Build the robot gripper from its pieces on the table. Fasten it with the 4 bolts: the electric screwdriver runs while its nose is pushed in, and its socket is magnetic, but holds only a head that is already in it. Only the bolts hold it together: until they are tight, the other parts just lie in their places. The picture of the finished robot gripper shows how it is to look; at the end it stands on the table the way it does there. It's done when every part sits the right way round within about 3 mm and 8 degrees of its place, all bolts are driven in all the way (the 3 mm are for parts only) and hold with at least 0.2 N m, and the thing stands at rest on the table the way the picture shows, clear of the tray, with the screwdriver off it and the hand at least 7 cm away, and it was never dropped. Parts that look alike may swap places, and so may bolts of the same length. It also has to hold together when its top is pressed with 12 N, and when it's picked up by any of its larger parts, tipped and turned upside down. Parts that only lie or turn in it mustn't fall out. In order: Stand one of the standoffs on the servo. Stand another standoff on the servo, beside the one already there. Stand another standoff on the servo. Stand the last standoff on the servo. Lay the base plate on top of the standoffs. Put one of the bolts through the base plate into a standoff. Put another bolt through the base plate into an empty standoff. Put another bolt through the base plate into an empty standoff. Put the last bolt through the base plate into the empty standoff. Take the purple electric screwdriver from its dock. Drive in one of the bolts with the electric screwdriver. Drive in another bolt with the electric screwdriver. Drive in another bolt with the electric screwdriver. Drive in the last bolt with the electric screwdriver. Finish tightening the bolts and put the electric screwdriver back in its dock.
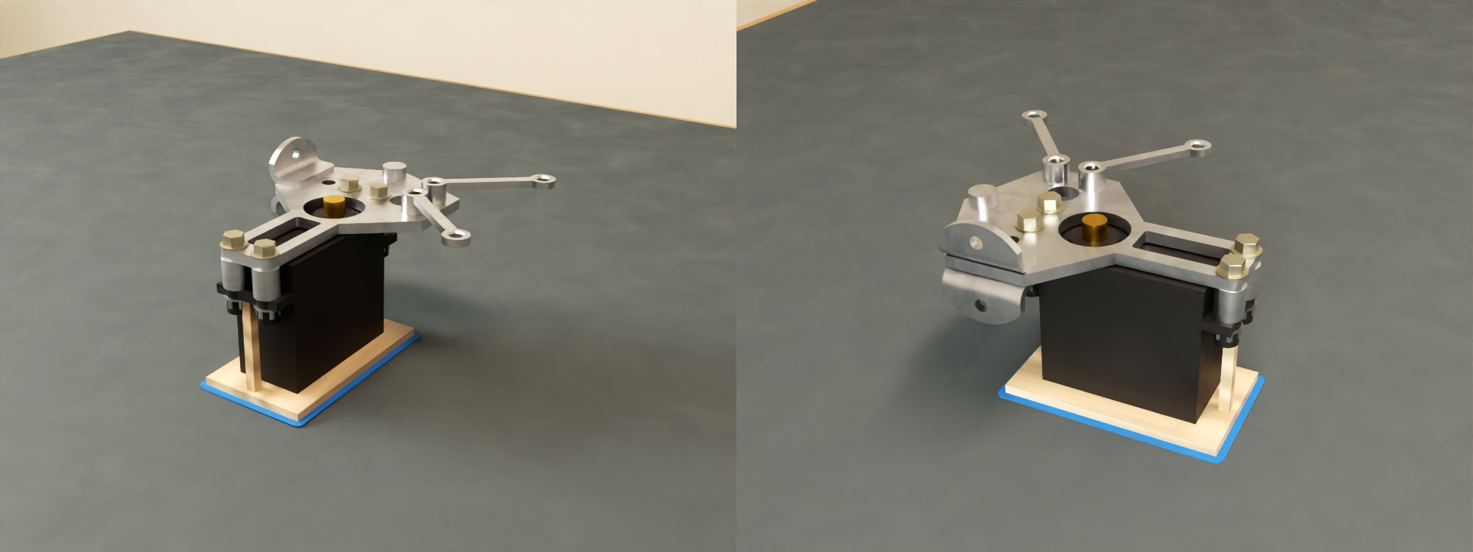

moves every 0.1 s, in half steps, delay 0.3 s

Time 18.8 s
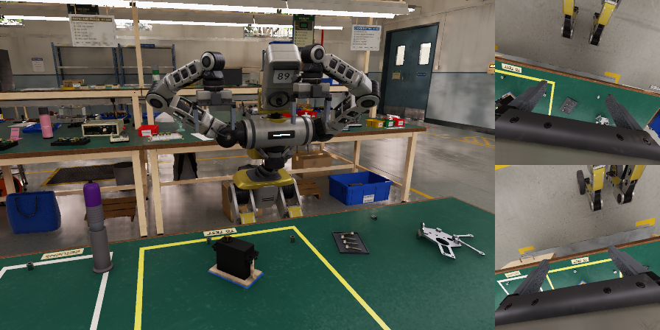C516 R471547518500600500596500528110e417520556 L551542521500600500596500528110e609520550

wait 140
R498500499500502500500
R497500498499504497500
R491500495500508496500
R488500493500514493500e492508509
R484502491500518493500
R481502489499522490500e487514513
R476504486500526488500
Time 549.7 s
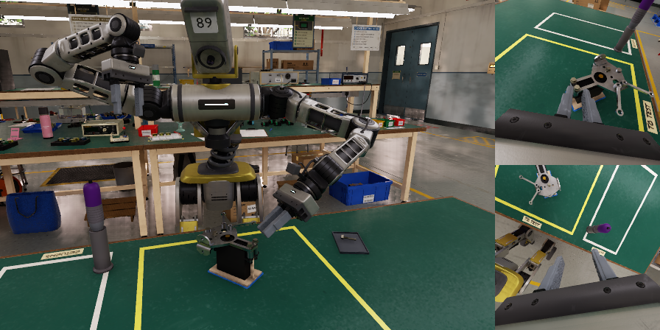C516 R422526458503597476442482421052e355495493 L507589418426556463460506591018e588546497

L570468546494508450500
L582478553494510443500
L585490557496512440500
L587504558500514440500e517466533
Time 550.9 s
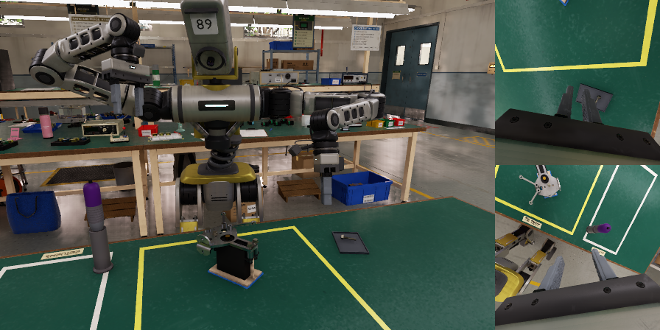C516 R422526458503597476442482421052e356496493 L553585448506596473509526596018e599527514

L541562529517512463500e490514473
L522554518510506478500
L508544510505502491500
L501528503
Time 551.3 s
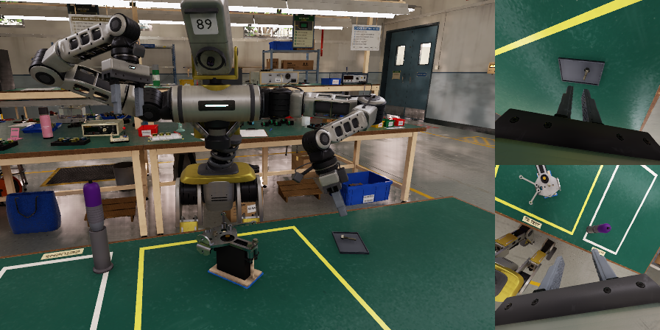C516 R422526458503597476442482421052e356496493 L567598457539591484527505596018e599530513

L498512499
hold
hold
hold
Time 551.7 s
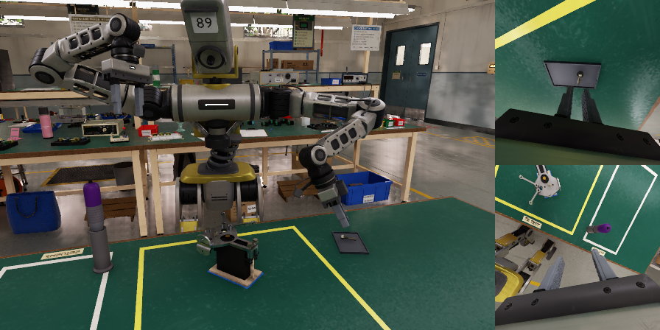C516 R422526458503597476442482421052e355496493 L569605459545588486528500596018e597532509

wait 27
L501512503
L501524503500502500500
L501534503
L502536501
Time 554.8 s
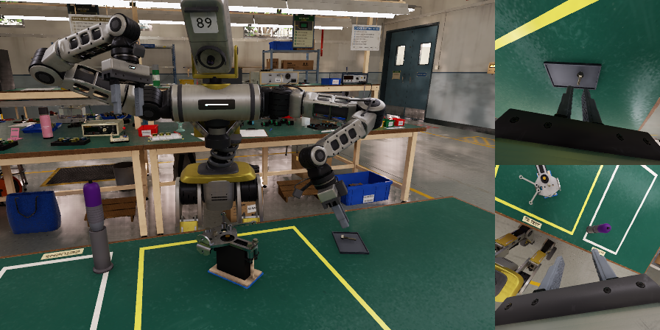C516 R422526458503597476442482421052e355495493 L569606459545588486528500596018e597533509

L502532501
L500524500
L500514500
hold
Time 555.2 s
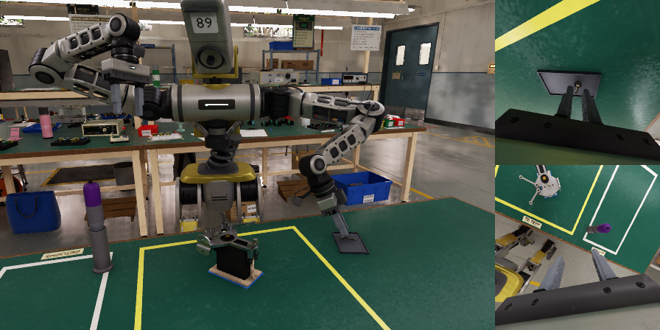C516 R422526458503597476442482421052e355495493 L569613460545588486529500596018e596535508

hold
hold
hold
hold
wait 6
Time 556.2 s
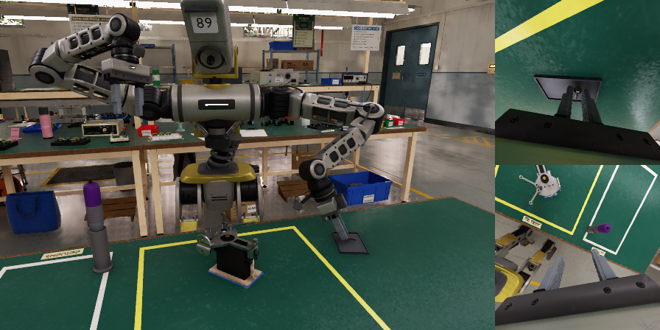C516 R422526458503597476442482421052e355495493 L569615460545588486529500596018e596536508

hold
hold
hold
hold
hold
hold
hold
hold
hold
hold
hold
hold
hold
hold
hold
hold
hold
hold
hold
hold
hold
hold
hold
L500500500500500500492
hold
hold
hold
L500500500500500500495
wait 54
L499486502
L499468502
L486450496493496508500
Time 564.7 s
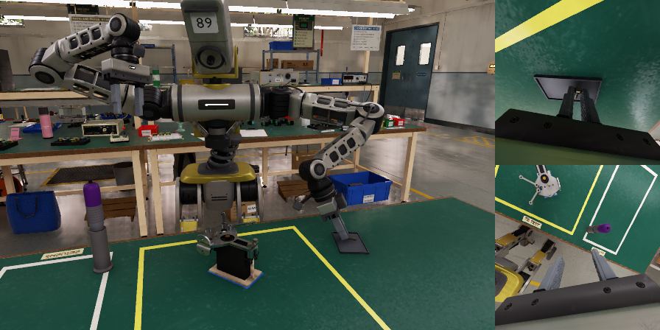C516 R422526458503597476442482421052e355495493 L569615460545588486529500596014e596536508

L469438489485490517500
L446432485479486527500
L426428480477482535500
L412430472476478541500
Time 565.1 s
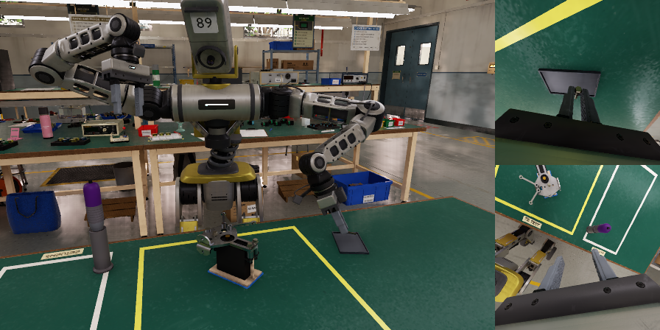C516 R422526458503597476442482421052e355495493 L568609459543589485528503596014e597534510

L405438468475478543500e496484484
L399444466476478544500
L395448466480478546500
L392454462483478548500
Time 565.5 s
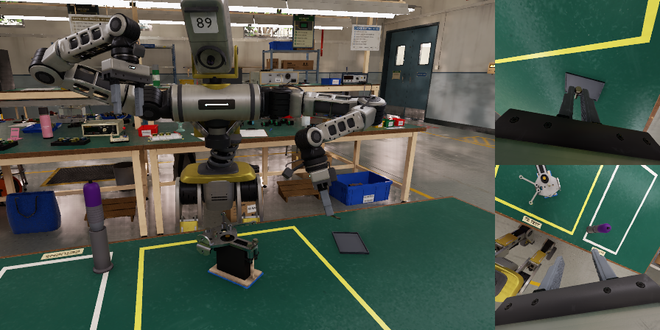C516 R422526458503597476442482421052e355495493 L554594455523594474512524596014e598530511

L390462459485480549500
L388466457488480551500
L384470460489480554500
L385478458491480555500e471522458
